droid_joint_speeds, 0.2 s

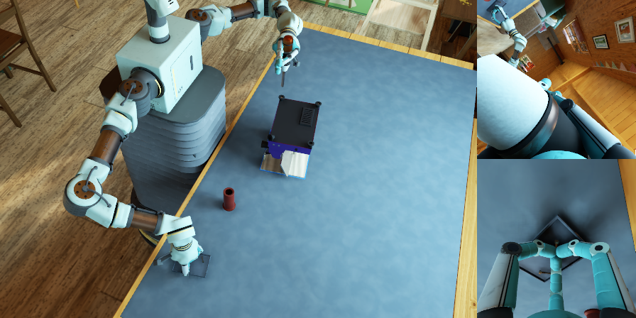R joints 81 84 -107 105 104 -76 -74, 350 -506 760, 0 1 -100, -46 89 1, 1, tips 0 -9 130, 7 4 130, -7 4 130. L joints 72 65 -60 127 -48 27 37, 432 90 1169, 23 -97 -1, 97 23 1, 23, tips 0 -20 140, 13 -13 155, -19 -10 157. Torso joints 314. Base. Camera 718 -947 2034, -24 57 -79, 92 40 1

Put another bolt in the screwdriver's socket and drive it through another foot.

[0.00, 0.00, 0.00, 0.00, 0.00, 0.00, 0.00, 1.00, 0.000, 0.000, 0.000, 0.000, 0.000, 0.000, 0.000, 0.000, 0.000, 0.00, 0.00, 0.00, 0.00, 0.00, 0.00, 0.00, 0.82, 0.000, 0.000, 0.000, 0.000, 0.005, 0.000, 0.019, 0.007, -0.012, 0.000, 0.000, 0.000, 0.00]
